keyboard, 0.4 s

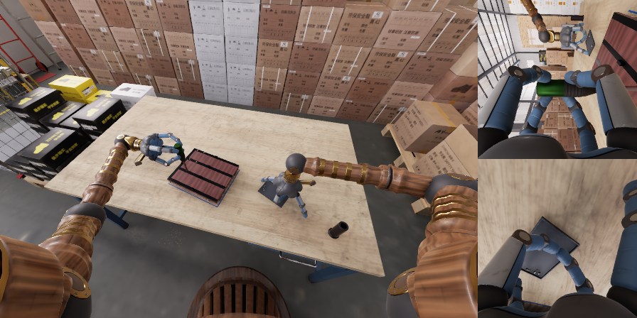R 223 809 415, 0 100 1, -73 0 -69, 0, tips 0 -9 163, 134 0 167, 0 10 164, -134 0 167. L -289 611 559, 98 1 -18, -13 69 -71, 40, tips 0 31 177, 30 2 177, -1 -28 177, -29 -1 177. Base. Head 0 50. Camera 834, 0 77 64, 100 0 0

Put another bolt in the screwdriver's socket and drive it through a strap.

R> a9 f11 w15 e12 L> x15
